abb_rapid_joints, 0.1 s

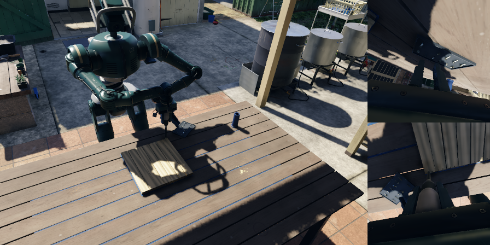R joints 74 -8 -87 77 73 -91 89, 391 132 167, 1 0 -100, -7 -100 0, 34. L joints 43 52 -107 128 -10 -99 -43, 324 258 52, 65 37 -67, -60 78 -16, 20. Torso joints 440. Base. Camera 1442 -494 1104, -64 46 -61, 54 84 6
T_ROB_R: MoveAbsJ [74.0,-8.2,-87.0,77.1,73.1,-91.4,88.6], vmax, fine, tool0;
T_ROB_R: g_MoveTo 34.1;
T_ROB_L: MoveAbsJ [43.3,51.9,-107.3,128.1,-9.7,-99.1,-43.5], vmax, fine, tool0;
T_ROB_L: g_MoveTo 20.0;
Set_torso [440.2];
Set_base [0.0,0.0,0.0];

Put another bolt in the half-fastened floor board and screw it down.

T_ROB_R: MoveAbsJ [74.5,-9.3,-87.8,75.4,73.7,-90.6,87.8], vmax, fine, tool0;
T_ROB_R: g_MoveTo 24.1;
T_ROB_L: MoveAbsJ [43.7,50.9,-112.8,127.5,-12.0,-102.1,-48.0], vmax, fine, tool0;
Set_torso [441.2];
Set_base [0.1,0.1,0.0];
